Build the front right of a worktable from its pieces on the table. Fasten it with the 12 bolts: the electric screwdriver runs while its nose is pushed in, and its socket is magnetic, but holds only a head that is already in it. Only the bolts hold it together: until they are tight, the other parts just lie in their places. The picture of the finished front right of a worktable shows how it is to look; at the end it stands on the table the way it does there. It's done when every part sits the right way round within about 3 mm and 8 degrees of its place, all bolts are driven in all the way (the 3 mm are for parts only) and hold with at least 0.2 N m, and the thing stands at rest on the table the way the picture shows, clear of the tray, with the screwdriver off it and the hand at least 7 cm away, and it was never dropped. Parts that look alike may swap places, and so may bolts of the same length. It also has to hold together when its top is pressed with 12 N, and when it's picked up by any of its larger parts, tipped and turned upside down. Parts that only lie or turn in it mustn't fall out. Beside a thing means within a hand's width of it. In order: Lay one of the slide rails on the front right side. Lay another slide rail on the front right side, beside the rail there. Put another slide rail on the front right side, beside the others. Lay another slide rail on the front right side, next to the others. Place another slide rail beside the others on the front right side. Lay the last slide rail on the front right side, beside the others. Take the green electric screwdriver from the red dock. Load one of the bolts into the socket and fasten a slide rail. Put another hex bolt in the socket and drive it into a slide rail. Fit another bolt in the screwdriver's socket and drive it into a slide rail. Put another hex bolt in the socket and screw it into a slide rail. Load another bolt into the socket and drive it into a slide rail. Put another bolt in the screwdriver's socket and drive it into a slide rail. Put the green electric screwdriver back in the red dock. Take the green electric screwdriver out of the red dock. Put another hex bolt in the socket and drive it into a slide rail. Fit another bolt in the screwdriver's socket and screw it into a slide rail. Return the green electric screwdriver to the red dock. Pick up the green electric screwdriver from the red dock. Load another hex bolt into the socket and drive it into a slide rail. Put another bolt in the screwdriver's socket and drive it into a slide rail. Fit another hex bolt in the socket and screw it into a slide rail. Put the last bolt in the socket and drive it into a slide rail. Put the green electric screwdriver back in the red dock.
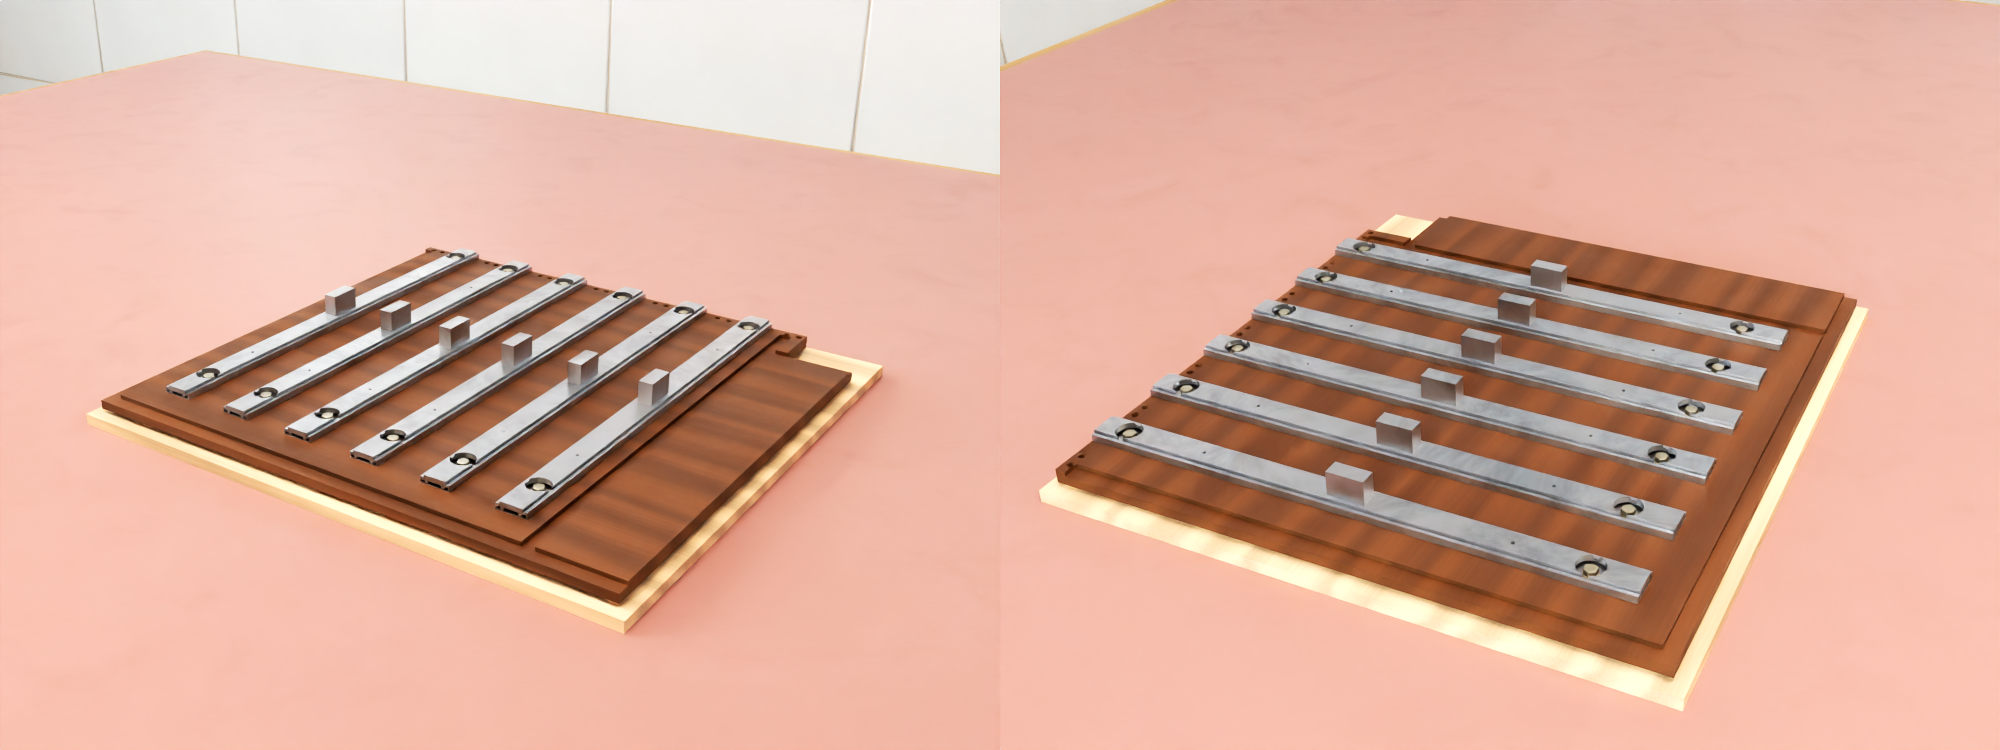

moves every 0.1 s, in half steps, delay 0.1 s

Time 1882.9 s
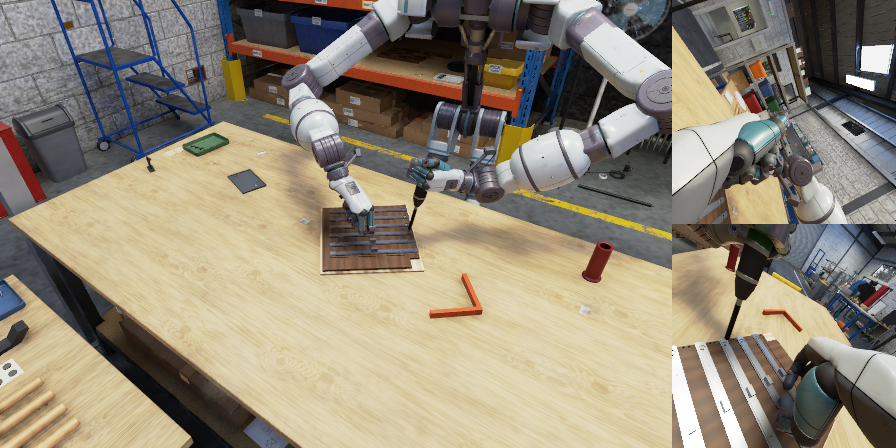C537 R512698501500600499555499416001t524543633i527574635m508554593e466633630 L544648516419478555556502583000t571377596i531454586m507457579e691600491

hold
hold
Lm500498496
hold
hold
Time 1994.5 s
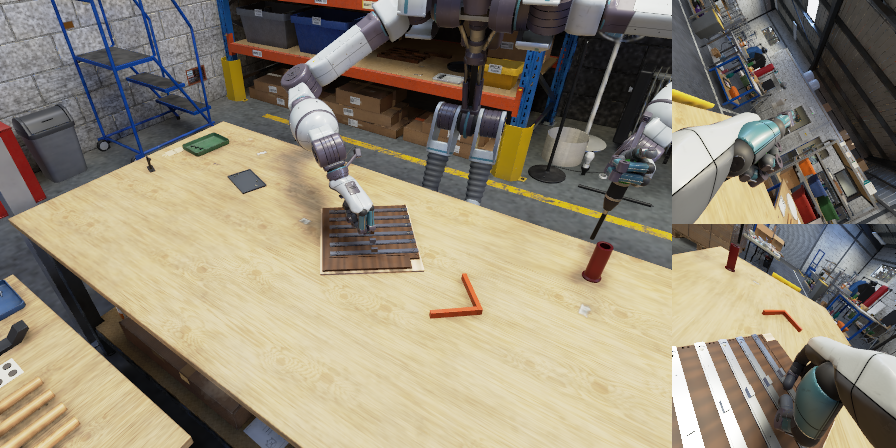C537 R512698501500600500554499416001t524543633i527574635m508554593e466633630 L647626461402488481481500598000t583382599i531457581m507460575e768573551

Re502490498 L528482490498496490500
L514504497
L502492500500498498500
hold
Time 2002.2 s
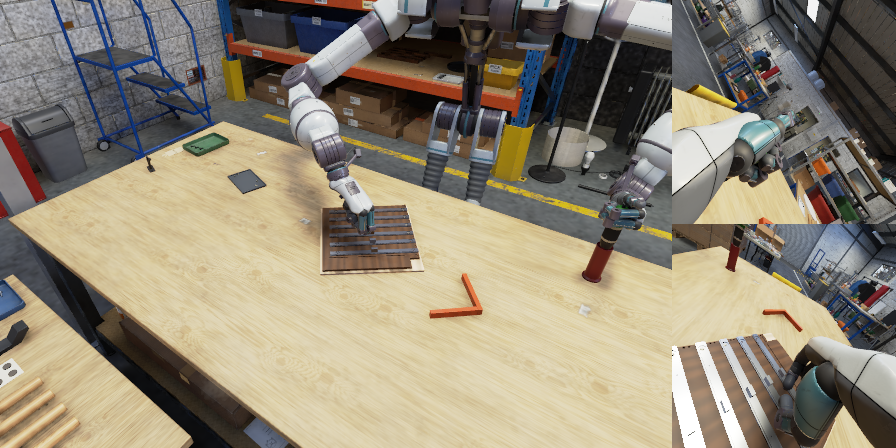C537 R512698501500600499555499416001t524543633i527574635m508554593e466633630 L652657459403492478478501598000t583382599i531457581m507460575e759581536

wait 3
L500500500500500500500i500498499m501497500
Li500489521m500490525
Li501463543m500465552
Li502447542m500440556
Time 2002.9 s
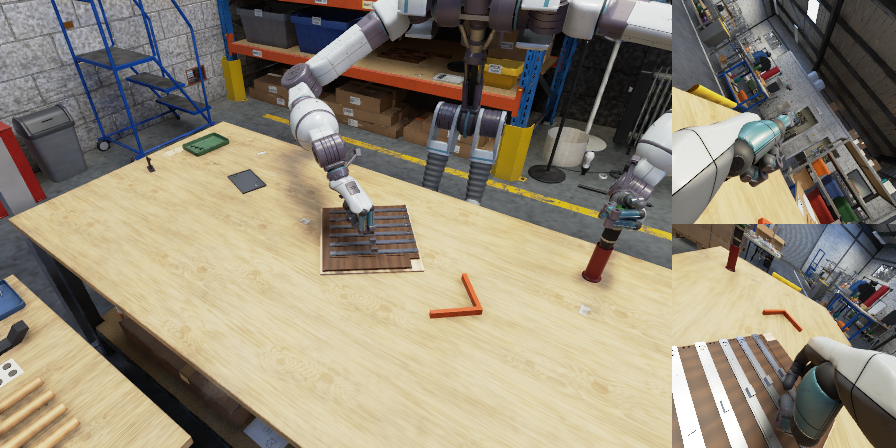C537 R512698501500600499555499416001t524543633i527574635m508554593e466632630 L652657459403492478478501598000t583382599i531456586m507459581e759581536

Li502457526
Li501479508m500467512
Li500490502m500487502
hold
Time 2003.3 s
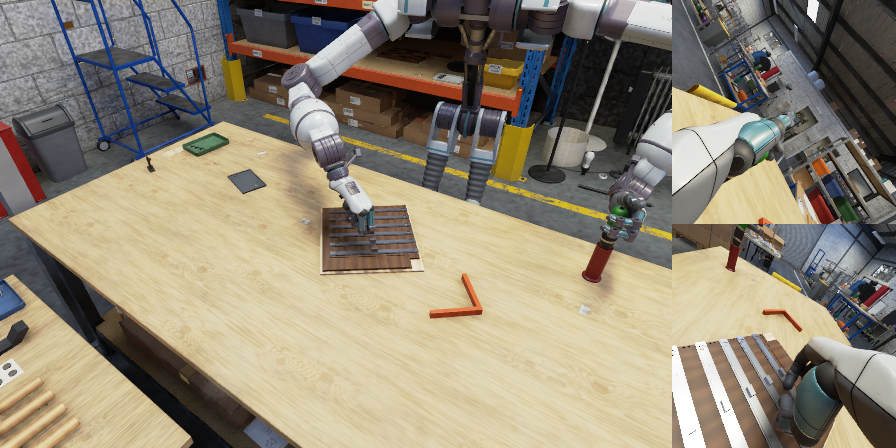C537 R512698501500600499555499416001t524543633i527574635m508554593e466632630 L652657459403492478478501598000t583382599i533405629m507401637e759581536

hold
hold
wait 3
L503502505
L506502509502500498500
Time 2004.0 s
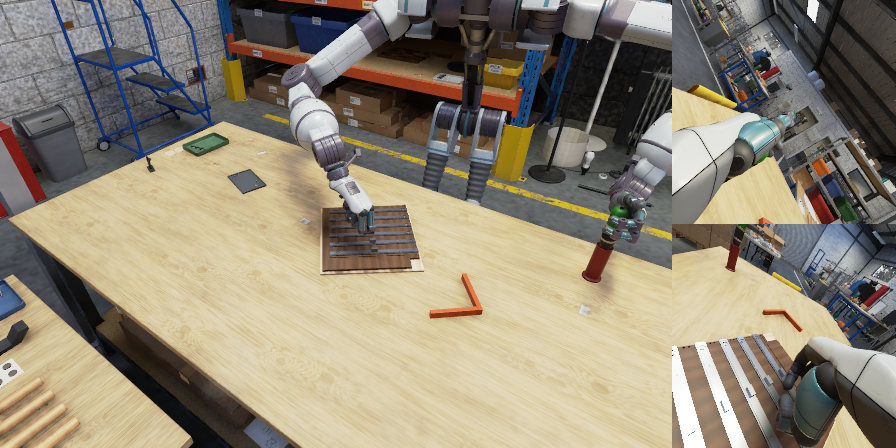C537 R512698501500600499555499416001t524543633i527574635m508554593e466632630 L652657459403492478478501598000t583382599i533400630m507395637e759581536

L507502511
L505502511501502496500
L506504511
L507502511502500498500
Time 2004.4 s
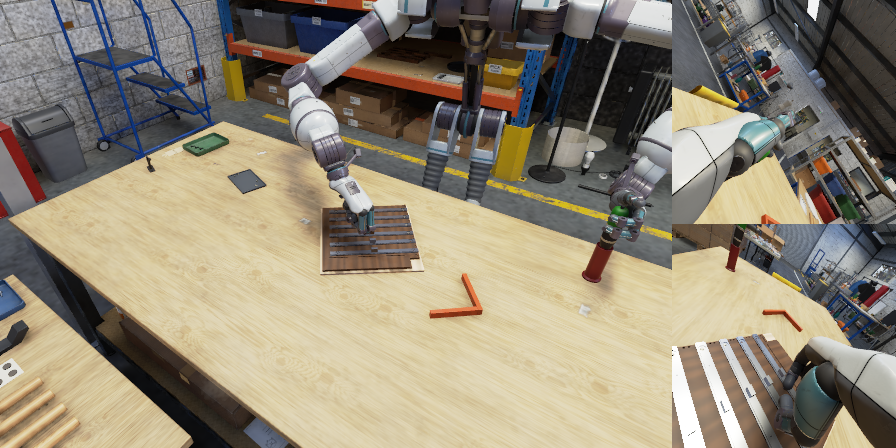C537 R512698501500600499555499416001t524543633i527574635m508554593e466632630 L653658461402494479479501598000t583382599i533400630m507395637e760580538

L507504511502500498500
L506504509
L506502509500500498500
L504502509501500496500
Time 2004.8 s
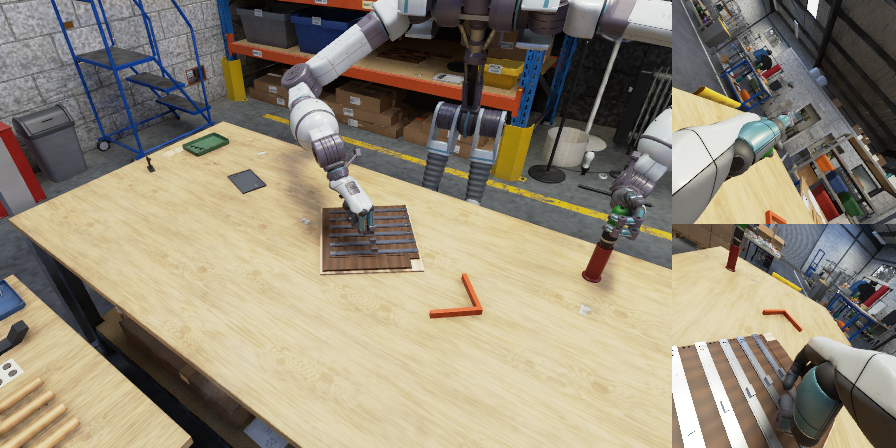C537 R512698501500600499555499416001t524543633i527574635m508554593e466632630 L655659464402496479479500598000t583382599i533400630m507395637e761579539

L504502509
L504502509502500498500
L506502509
L506500507500500498500
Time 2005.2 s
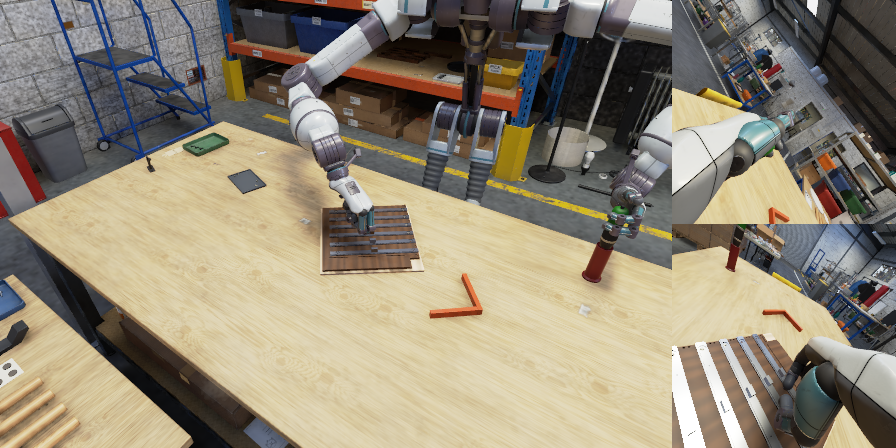C537 R512698501500600499555499416001t524543633i527574635m508554593e466632630 L655659466402499479479500598000t583382599i533400630m507395637e762578541

L503500503
hold
hold
hold
hold
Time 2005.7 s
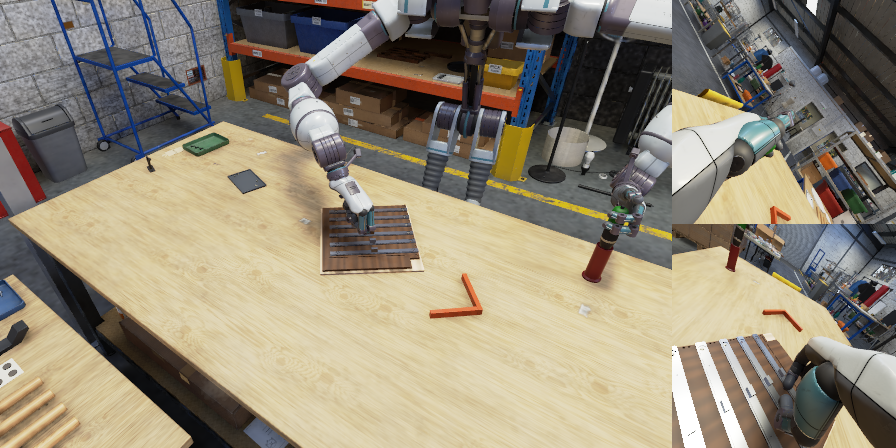C537 R512698501500600499555499416001t524543633i527574635m508554593e466632630 L656659467402499479479500598000t583382599i533400630m507395637e763578542

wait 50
L498506500
L498510500
L500512500
L500510500
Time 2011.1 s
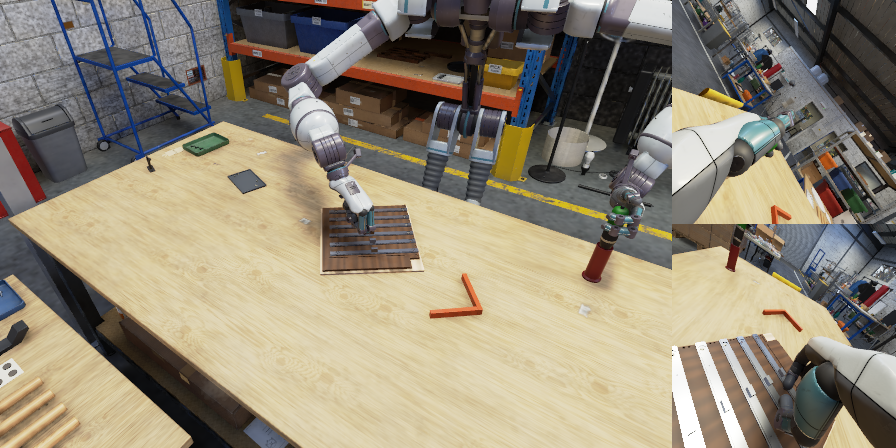C537 R512698501500600499555499416001t524543633i527574635m508554593e466632630 L656661467402499479479500598000t583382599i533400630m507395637e762578541

L500510500
L500510500
L500510502
L500510500
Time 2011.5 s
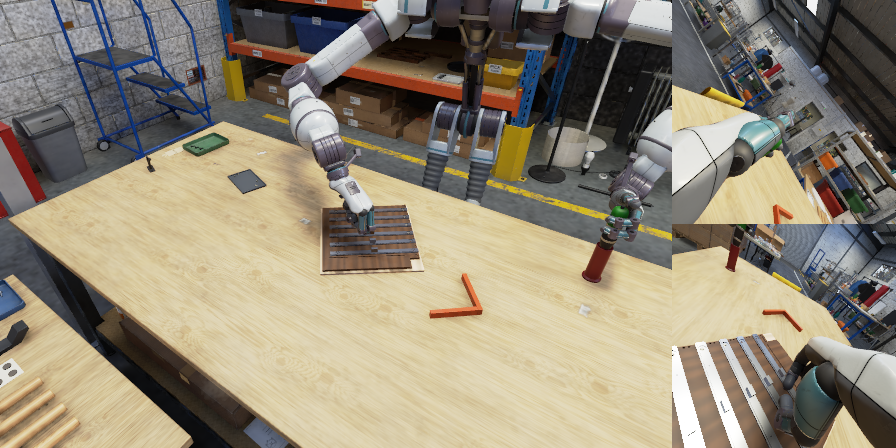C537 R512698501500600499555499416001t524543633i527574635m508554593e466632630 L656663467402499479479500598000t583382599i533400630m507395637e761579540

hold
hold
hold
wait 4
L498498498501500504500
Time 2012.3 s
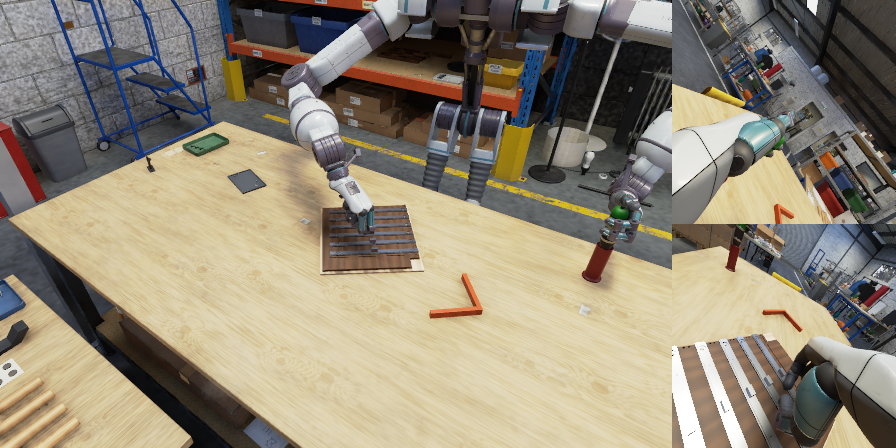C537 R512698501500600499555499416001t524543633i527574635m508554593e466632630 L656664467402499479479500598000t583382599i533400630m507395637e761580539

L497494495499500506500
L496494493497500507500
L496496493499500506500
L494496493499500506500
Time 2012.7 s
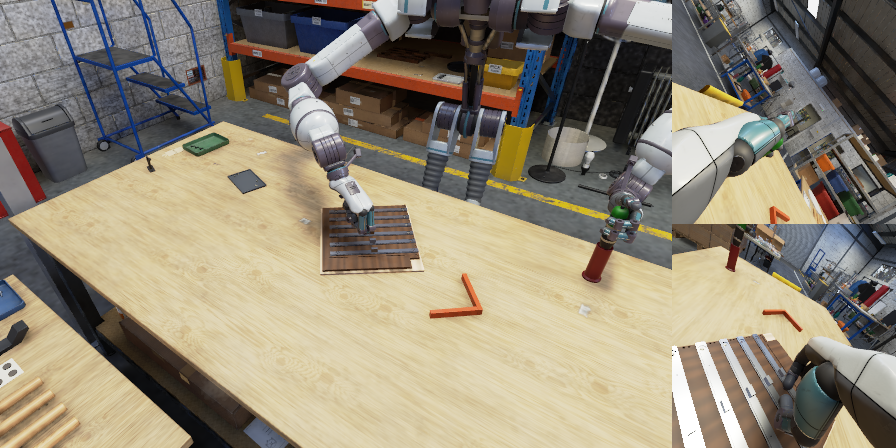C537 R512698501500600499555499416001t524543633i527574635m508554593e466632630 L655663465402495479479500598000t583382599i533400630m507395637e760581538

L495496495497500507500
L495496495499500506500
L497498495499500506500
L497496495497500507500
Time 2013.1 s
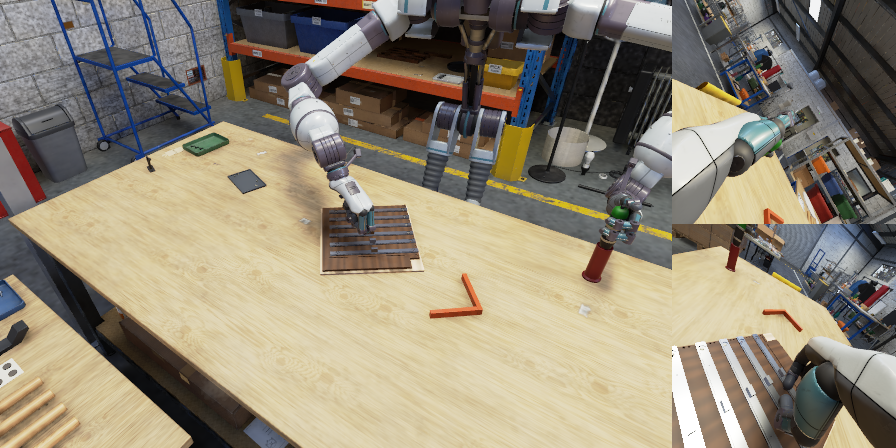C537 R512698501500600499555499416001t524543633i527574635m508554593e466632630 L654661464403491479479500598000t583382599i533400630m507395637e759582536

L497498497
L498498498500500502500
L498498500500500502500i500504499m500504499
Li500515492m500516492
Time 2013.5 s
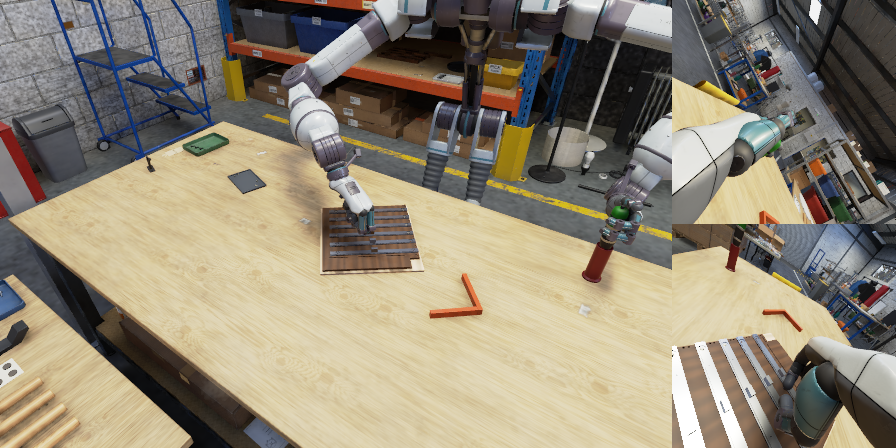C537 R512698501500600499555499416001t524543633i527574635m508554593e466632630 L654661464403488479479500598000t583382599i533400630m507395637e758583535

Li500516491m500518491
Li499514490m500516490
Li499512489m500514488
Li500511489m500512487
